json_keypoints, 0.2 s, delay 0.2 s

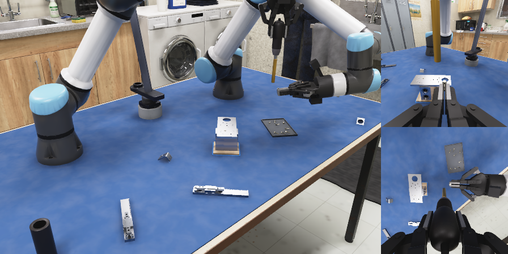R 485 166 394, 0 0 -100, 71 71 0, 35. L 507 207 188, -70 -70 -14, -70 71 0, 2. Camera 1119 -760 592, -68 59 -44, 66 75 -1
{"right": {"points": [484.5, 166.3, 513.6, 465.7, 147.0, 393.5, 504.3, 185.7, 393.7]}, "left": {"points": [591.4, 290.3, 204.9, 499.5, 214.3, 187.6, 514.8, 198.9, 187.6]}}

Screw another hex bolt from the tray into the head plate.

{"right": {"points": [492.6, 188.0, 517.3, 476.9, 172.3, 397.3, 508.6, 204.0, 397.4]}, "left": {"points": [591.2, 290.5, 204.9, 500.0, 213.8, 187.6, 514.1, 199.6, 187.7]}}
